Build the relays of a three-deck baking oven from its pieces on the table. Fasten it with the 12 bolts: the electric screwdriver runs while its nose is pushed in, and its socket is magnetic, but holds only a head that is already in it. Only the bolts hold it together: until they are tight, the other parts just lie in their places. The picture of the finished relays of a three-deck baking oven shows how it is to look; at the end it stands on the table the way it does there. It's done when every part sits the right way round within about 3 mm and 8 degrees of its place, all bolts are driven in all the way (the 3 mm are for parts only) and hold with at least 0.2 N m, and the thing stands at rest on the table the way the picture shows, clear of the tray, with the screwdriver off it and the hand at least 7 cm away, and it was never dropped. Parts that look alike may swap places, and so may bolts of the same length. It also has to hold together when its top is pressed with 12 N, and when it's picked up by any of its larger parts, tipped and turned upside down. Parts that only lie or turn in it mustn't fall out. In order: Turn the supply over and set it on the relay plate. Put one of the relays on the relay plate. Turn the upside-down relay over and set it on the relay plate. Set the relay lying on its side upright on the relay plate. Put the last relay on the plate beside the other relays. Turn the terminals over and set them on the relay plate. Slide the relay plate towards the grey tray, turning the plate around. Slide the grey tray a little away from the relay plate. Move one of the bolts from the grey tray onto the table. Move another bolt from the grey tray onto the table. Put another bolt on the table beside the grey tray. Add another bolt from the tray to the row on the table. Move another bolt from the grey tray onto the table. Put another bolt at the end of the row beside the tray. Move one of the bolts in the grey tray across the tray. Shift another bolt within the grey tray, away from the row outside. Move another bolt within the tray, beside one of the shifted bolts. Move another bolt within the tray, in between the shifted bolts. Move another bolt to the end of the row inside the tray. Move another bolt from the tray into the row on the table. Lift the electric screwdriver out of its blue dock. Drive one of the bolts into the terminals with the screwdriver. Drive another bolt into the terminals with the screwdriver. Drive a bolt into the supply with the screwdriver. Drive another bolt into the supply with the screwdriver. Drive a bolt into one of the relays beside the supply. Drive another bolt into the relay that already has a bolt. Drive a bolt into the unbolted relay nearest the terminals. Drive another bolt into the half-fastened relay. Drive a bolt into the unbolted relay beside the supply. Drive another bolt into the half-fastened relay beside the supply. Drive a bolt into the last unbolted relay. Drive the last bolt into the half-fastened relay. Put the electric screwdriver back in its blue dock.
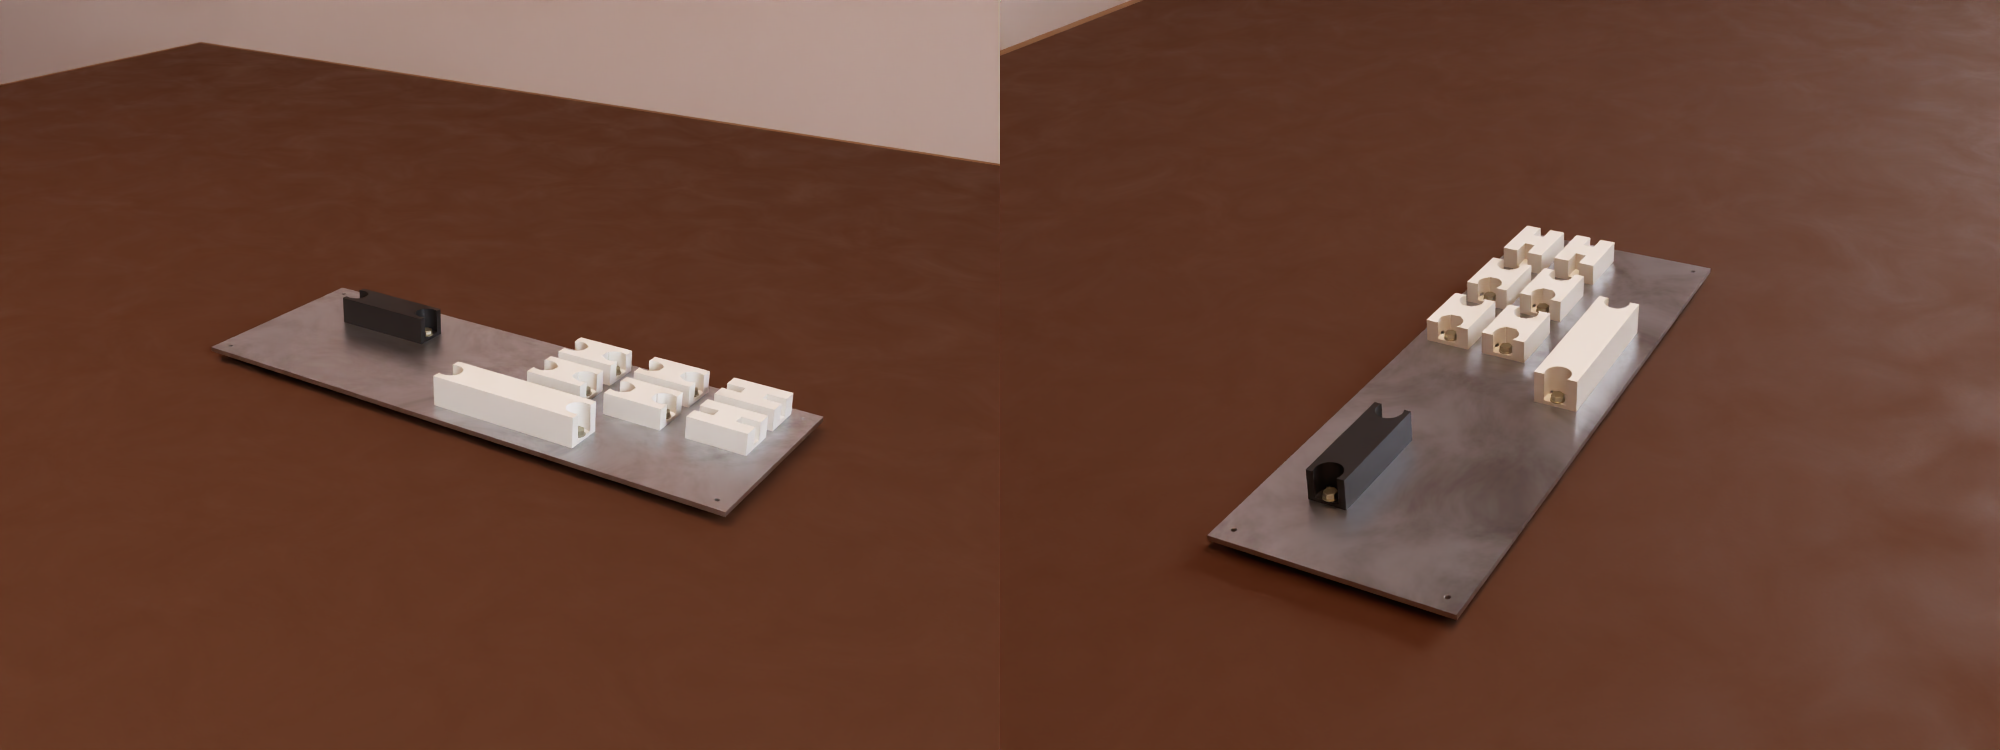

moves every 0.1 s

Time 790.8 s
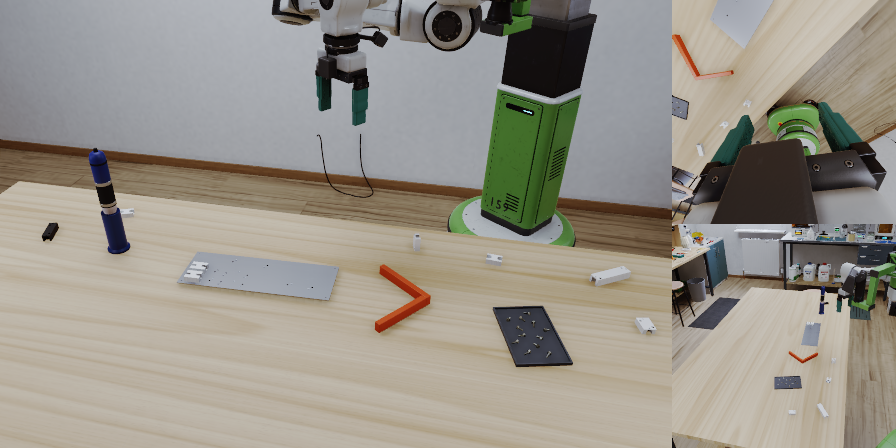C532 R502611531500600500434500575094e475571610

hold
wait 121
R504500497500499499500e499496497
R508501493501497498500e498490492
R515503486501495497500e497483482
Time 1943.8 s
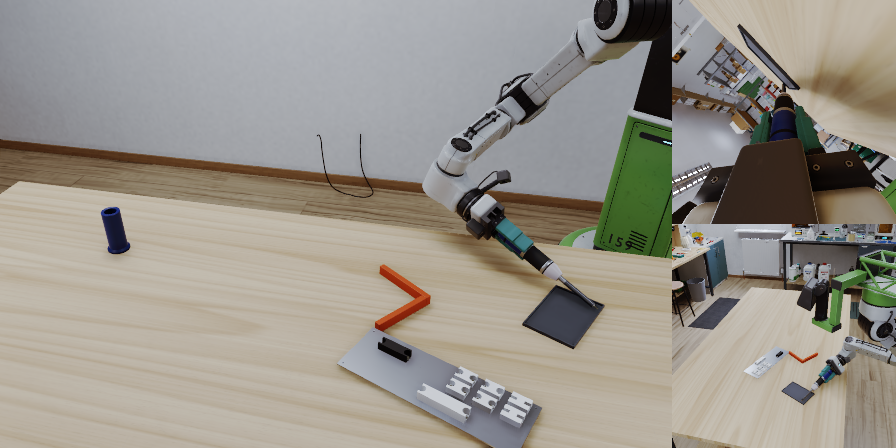C532 R595666490564531430522580556033e614625592

R492494497
R493495496
R495497496
hold
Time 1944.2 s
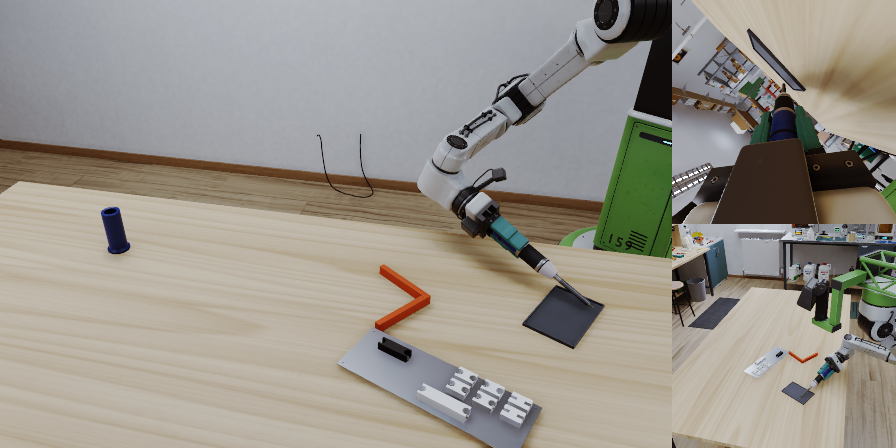C532 R592665489564531430522580556033e611625591

R499499499
hold
hold
hold
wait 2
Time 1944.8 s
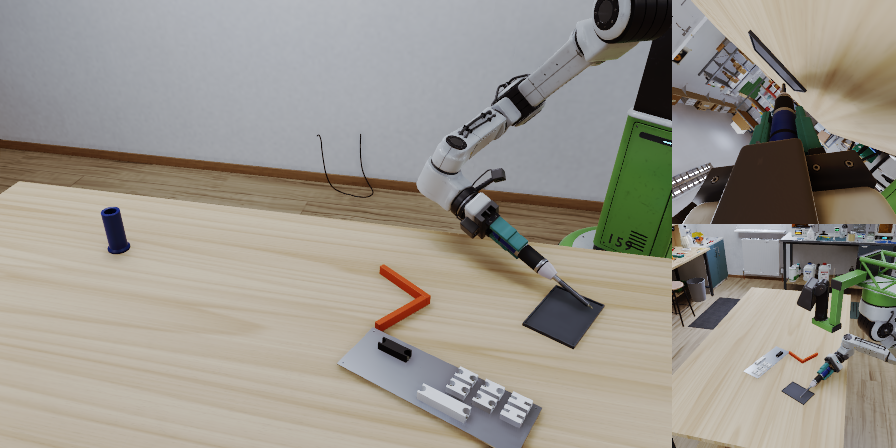C532 R592665488564531430522580556033e611626591

hold
hold
hold
hold
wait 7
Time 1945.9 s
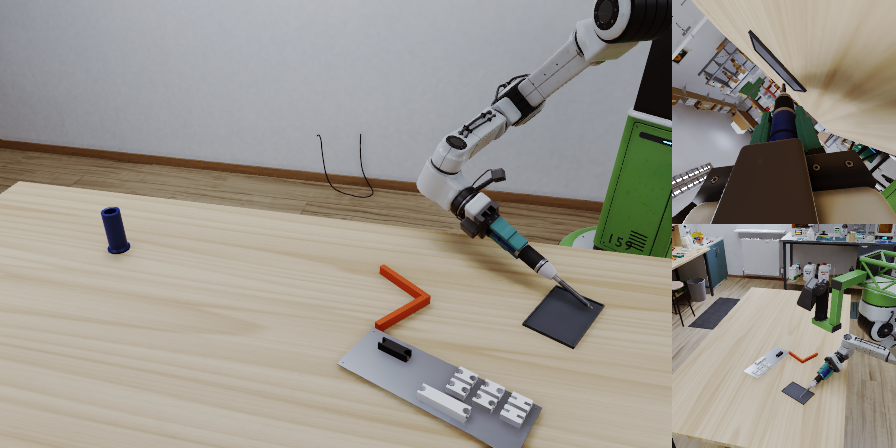C532 R592665488564531430522580556033e611626591

hold
hold
hold
hold
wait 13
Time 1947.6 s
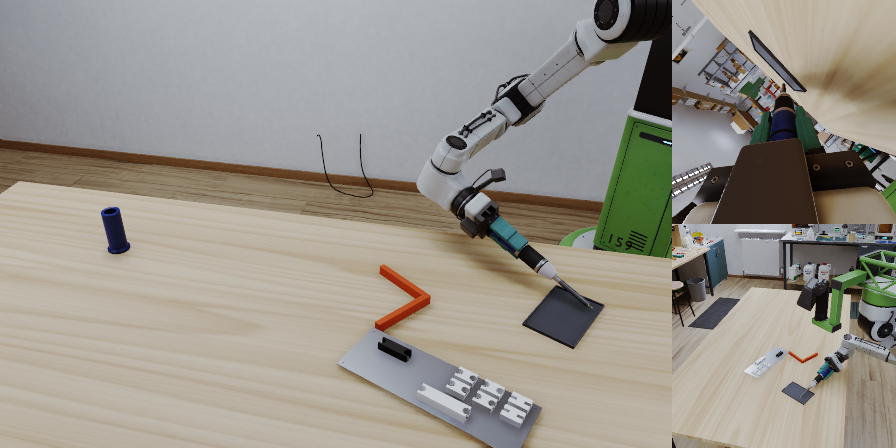C532 R592665488564531430522580556033e611626591

hold
hold
hold
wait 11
R500498500
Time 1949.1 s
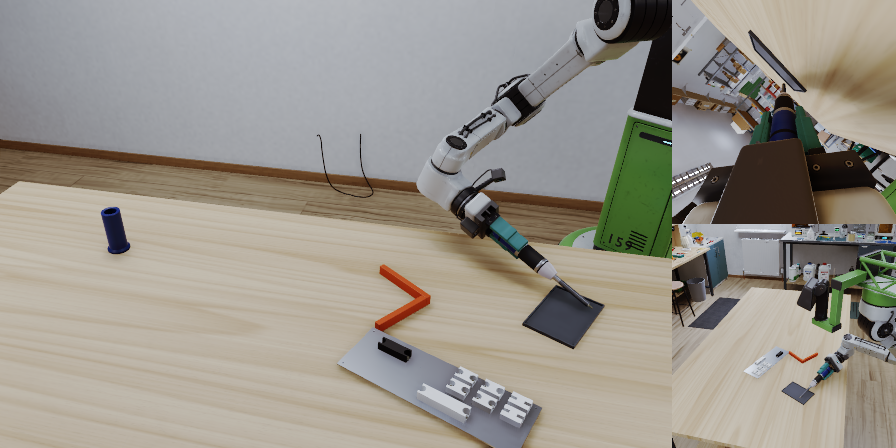C532 R592665488564531430522580556033e611626591

R499495499500500500500
R497489496501500502500
R495482491503499505500
R491475484505499508500
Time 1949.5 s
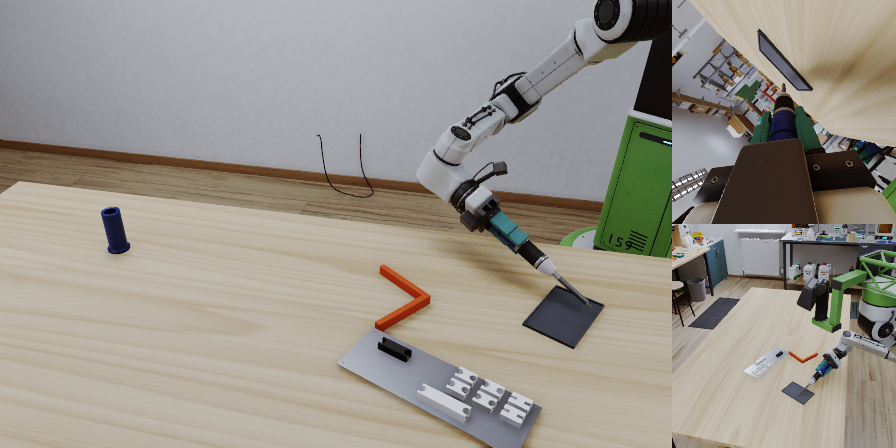C532 R590659486563537432517579559033e609624591

R487469476507498511500
R485467469508498513500e461492485
R483468464509497515500
R482470461510497516500
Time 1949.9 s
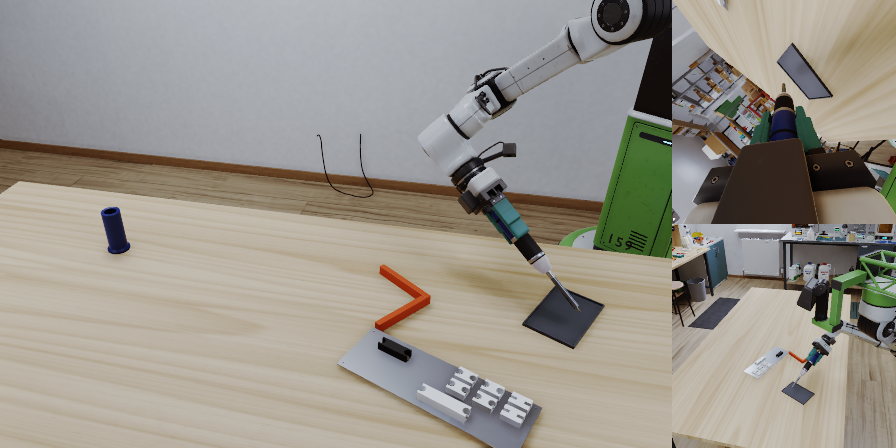C532 R583646472556558441499572570033e592620586

R482471458511497517500
R482473456511497517500
R482476455510496516500
R482479454511496516500
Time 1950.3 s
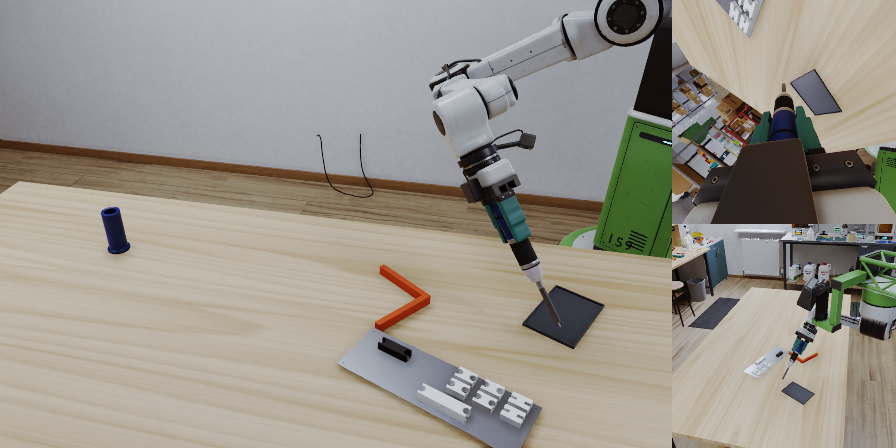C532 R576636454542579456479556580033e566609567

R483482454512496516500
R485485453512496516500
R487488452512495515500
R488490451512495515500e480457424
